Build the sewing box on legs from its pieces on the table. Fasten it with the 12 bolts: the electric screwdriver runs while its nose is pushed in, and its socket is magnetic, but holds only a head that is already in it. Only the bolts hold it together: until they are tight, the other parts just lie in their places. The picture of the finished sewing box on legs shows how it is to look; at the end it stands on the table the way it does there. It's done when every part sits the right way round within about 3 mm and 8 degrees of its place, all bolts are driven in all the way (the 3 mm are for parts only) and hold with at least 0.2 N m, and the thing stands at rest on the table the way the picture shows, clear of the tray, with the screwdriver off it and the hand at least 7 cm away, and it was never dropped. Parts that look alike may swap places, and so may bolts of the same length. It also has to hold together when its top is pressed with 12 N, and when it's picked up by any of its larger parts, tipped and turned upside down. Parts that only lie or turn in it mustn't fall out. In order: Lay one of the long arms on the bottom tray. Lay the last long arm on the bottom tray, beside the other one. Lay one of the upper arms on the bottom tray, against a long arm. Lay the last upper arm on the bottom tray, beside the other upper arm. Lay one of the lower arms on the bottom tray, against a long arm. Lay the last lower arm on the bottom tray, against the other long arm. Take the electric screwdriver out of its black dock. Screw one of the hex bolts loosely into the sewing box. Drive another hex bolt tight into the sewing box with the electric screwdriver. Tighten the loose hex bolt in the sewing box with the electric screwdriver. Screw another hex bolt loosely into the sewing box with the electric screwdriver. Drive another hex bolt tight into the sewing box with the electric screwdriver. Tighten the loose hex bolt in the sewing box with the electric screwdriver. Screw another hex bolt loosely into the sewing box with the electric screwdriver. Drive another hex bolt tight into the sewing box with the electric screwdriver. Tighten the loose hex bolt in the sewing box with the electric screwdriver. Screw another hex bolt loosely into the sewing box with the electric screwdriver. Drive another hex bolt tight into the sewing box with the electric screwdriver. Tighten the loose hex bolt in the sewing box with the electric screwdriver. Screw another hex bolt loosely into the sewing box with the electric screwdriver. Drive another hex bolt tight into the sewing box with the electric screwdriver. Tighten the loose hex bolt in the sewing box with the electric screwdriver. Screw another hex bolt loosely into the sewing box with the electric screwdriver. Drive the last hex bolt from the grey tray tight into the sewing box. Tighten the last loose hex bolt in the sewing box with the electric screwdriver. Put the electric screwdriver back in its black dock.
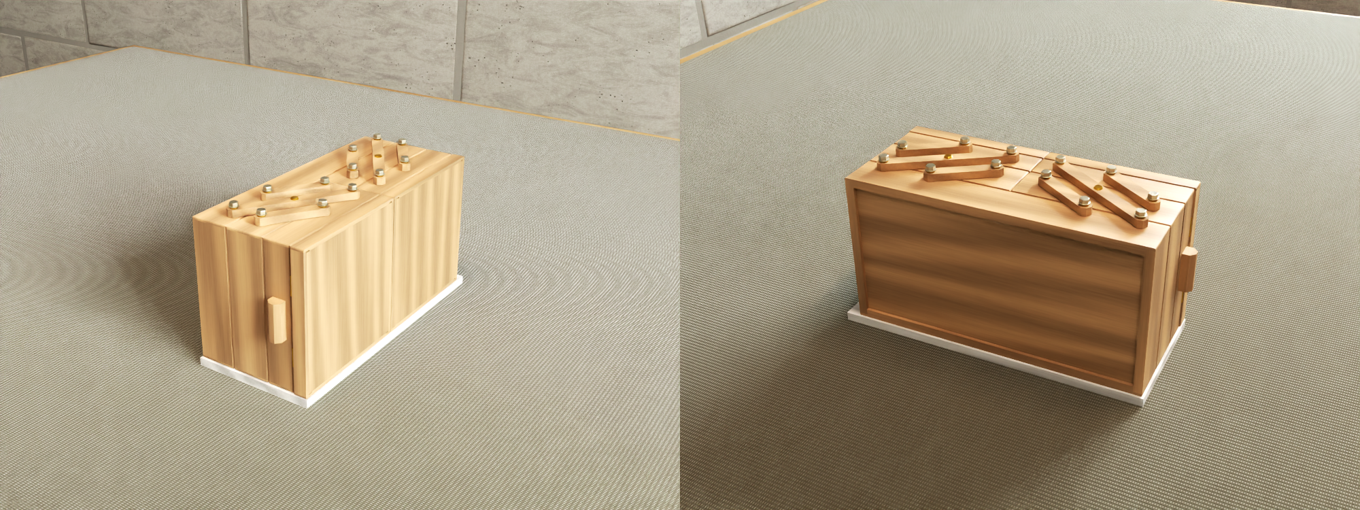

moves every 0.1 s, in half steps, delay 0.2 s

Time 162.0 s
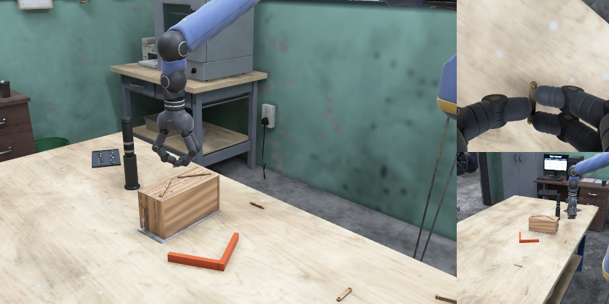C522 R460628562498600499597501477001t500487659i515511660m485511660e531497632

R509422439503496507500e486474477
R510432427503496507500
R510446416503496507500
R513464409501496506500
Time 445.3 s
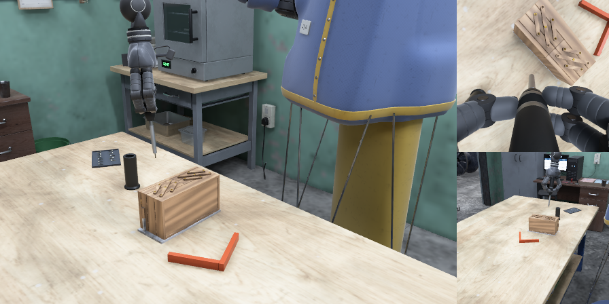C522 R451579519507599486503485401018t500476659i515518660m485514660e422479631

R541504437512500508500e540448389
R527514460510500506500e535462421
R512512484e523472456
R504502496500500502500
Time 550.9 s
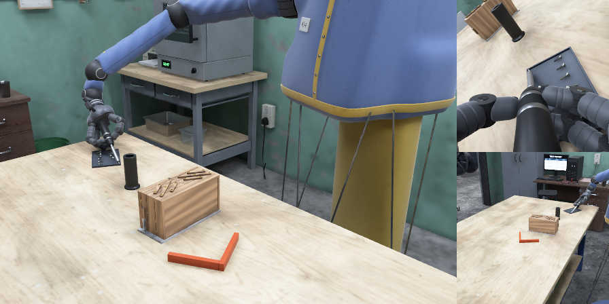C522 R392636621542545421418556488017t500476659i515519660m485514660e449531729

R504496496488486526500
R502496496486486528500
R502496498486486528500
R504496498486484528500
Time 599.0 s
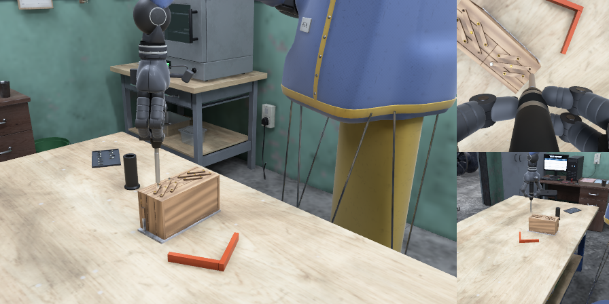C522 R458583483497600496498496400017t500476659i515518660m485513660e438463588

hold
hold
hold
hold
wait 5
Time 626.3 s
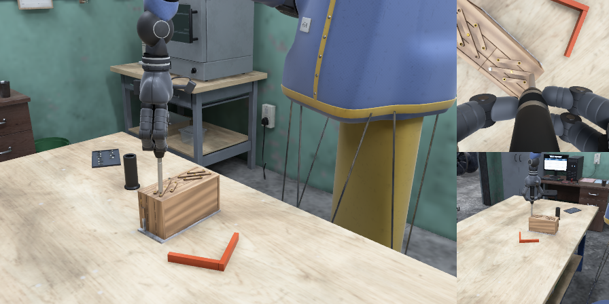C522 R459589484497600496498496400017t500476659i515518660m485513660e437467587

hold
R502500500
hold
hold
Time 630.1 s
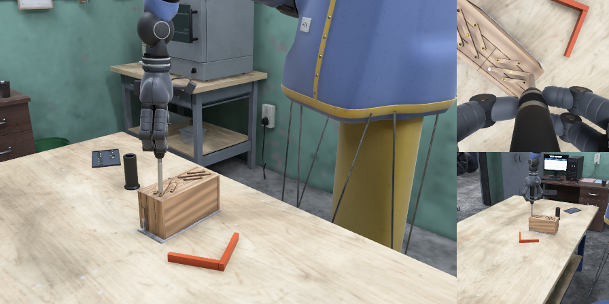C522 R460589484497600496498496400017t500476659i515518660m485513660e437467587

hold
hold
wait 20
R506498498
R508498498
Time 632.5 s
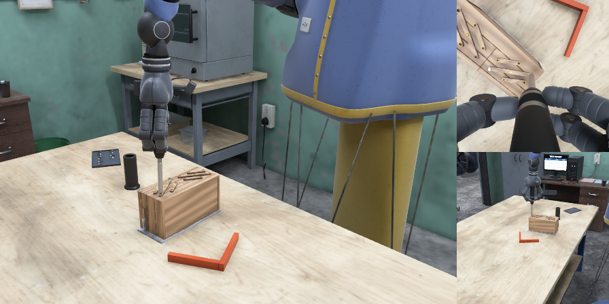C522 R460589484497600496498496400017t500476659i515518660m485513660e437467587

R508498498
R508498498
Ri500487493
R506498498
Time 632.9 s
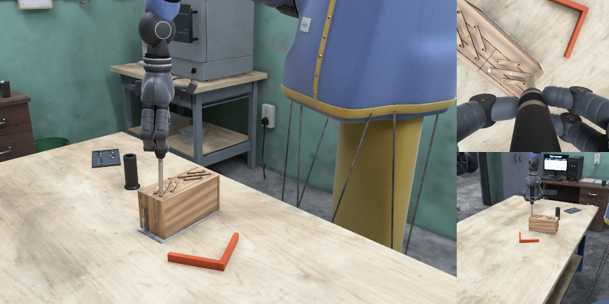C522 R460589484497600496498496400017t500476659i515518660m485513660e437467586

R504498498
R500498500
R496498500
R496498500
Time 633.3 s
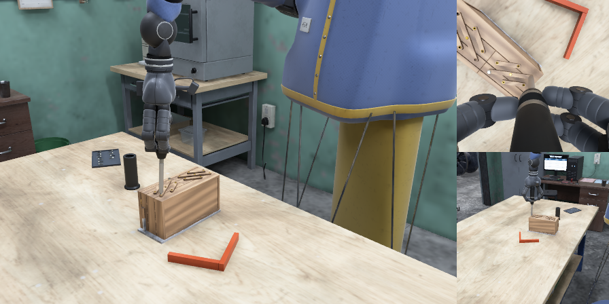C522 R461589484497600496498496400017t500476659i515518660m485513659e438467586

hold
hold
hold
hold
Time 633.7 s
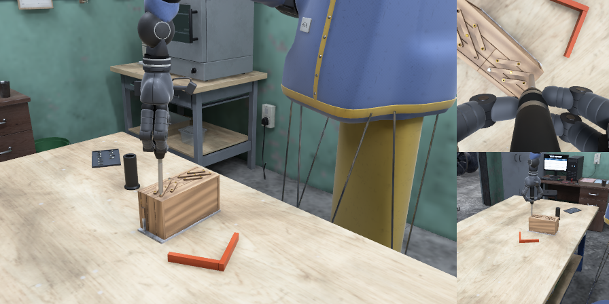C522 R460589484497600496498496400017t500476659i515518660m485513660e437468587

hold
hold
hold
hold
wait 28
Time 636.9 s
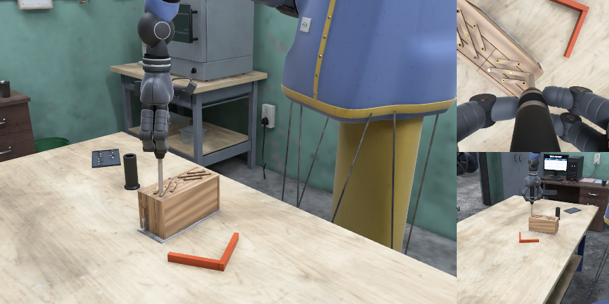C522 R460589484497600496498496400017t500476659i515518660m485513660e437468587

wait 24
R502500500
R502502500
R502504500
R504506500
hold
R502504498
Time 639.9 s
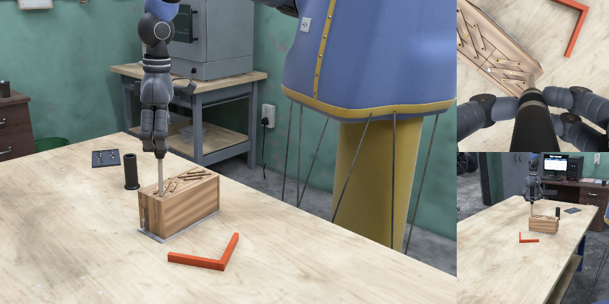C522 R460590484497600496498496400017t500476659i515518659m485513659e437468587

hold
hold
hold
R504504500
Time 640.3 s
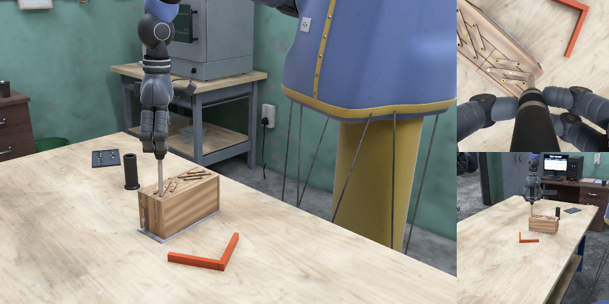C522 R460590484497600496498496400017t500476658i515518659m485513659e437468587

hold
hold
R502504500
hold
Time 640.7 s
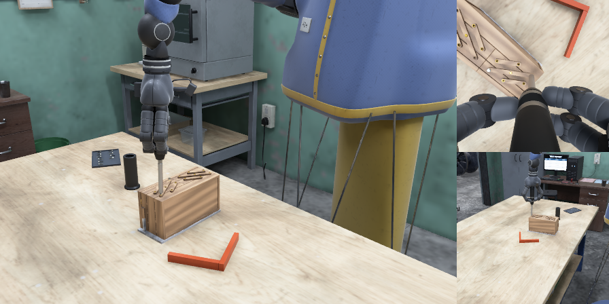C522 R460590484497600496498496400017t500476658i515518659m485513659e437468587

hold
R504504500
hold
hold
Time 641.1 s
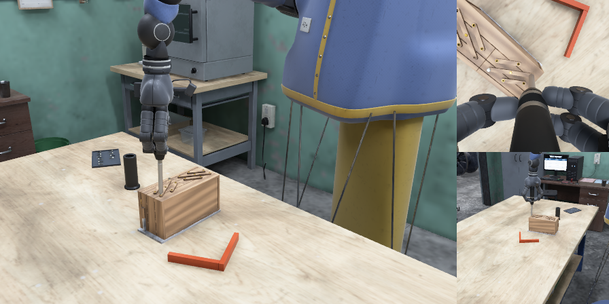C522 R460590484497600496498496400017t500476658i515518659m485513659e437468587

hold
R504504498
hold
R504504500
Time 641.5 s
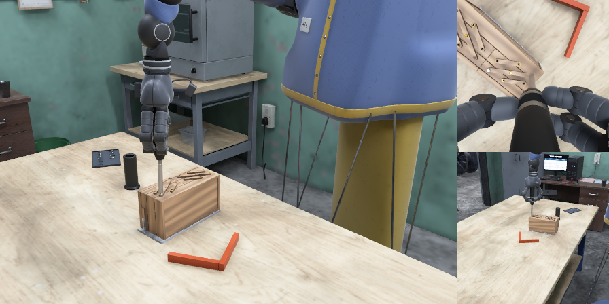C522 R460590484497600496498496400017t500476658i515518659m485513659e437468586

R502504500m500494498
R502506500
hold
hold
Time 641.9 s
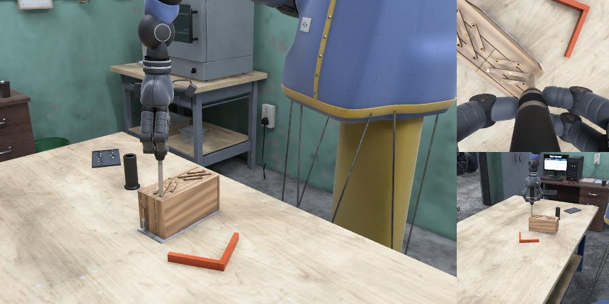C522 R460591484497600496498496400017t500476658i515518659m485513659e437469586

hold
hold
hold
hold
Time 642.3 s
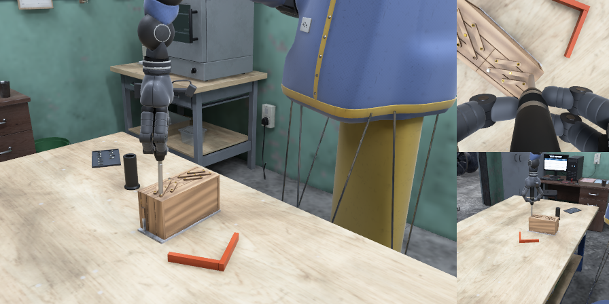C522 R460591484497600496498496400017t500476658i515518659m485513659e437469586

R504506500
Re500504496
hold
hold
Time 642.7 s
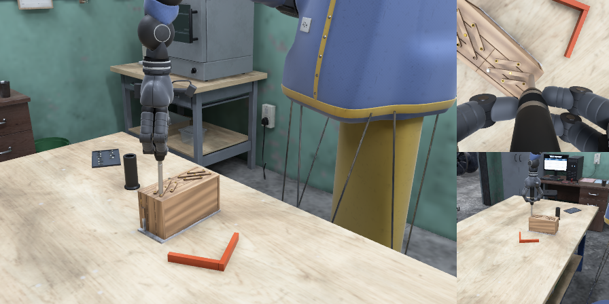C522 R460591484497600496498496400017t500476658i515518659m485513659e437469586

hold
hold
hold
hold
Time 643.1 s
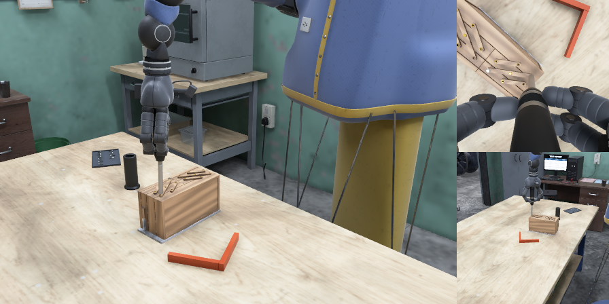C522 R460591484497600496498496400017t500476658i515518659m485513659e437468586

R504506500
hold
hold
R502504500
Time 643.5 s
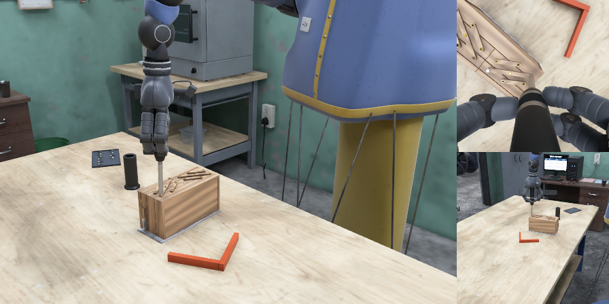C522 R460591484497600496498496400017t500476658i515518659m485513659e437468586

hold
R502506500
hold
hold
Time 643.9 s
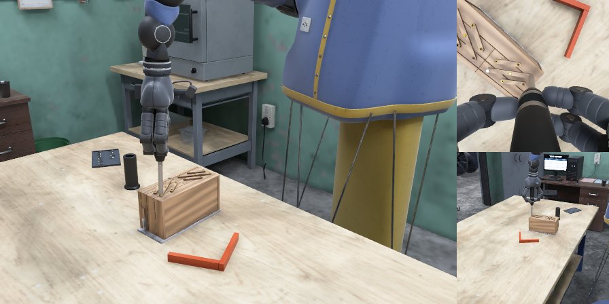C522 R460591484497600496498496400017t500476658i515518659m485513659e437469586

hold
R504506500t500513493
hold
hold
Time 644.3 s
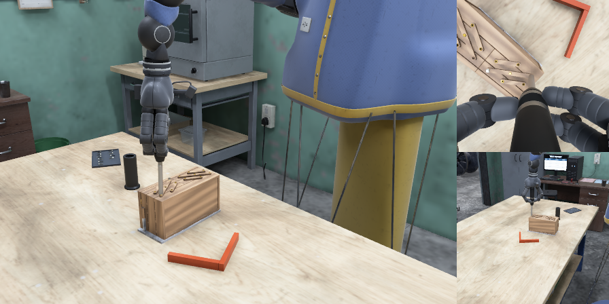C522 R460591484497600496498496400017t500476658i515518659m485513659e437469586

hold
hold
hold
hold
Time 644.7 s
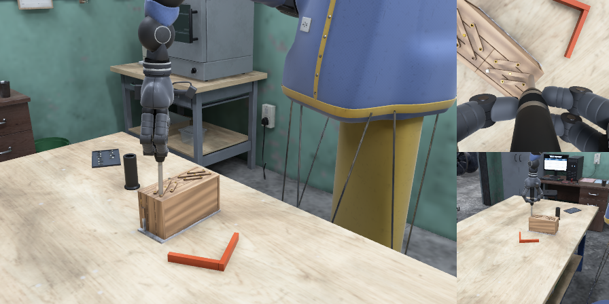C522 R460592483497600496498496400017t500476658i515518659m485514659e437469586

hold
hold
hold
hold
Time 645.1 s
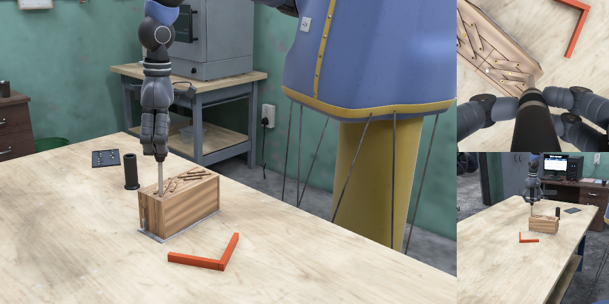C522 R460592483497600496498495400017t500476658i515518659m485513659e437469586

hold
hold
hold
hold
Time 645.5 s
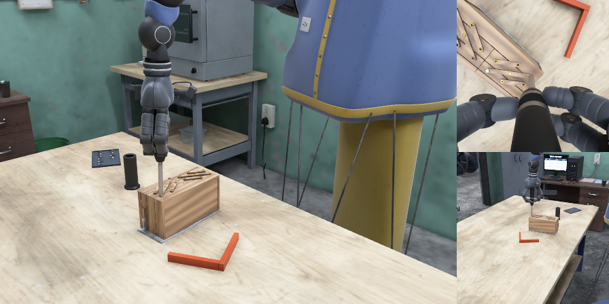C522 R460592483497600496498495400017t500476658i515518659m485513659e437469586

hold
hold
hold
hold
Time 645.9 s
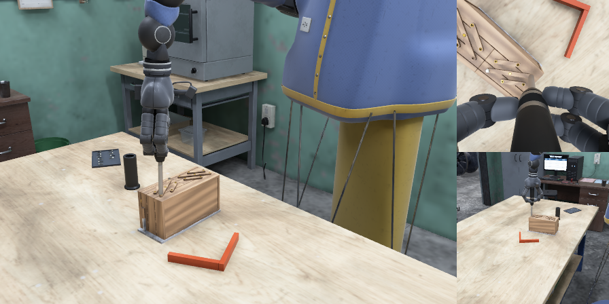C522 R460592483497600496498495400017t500476658i515518659m485513659e437469586

hold
hold
hold
hold
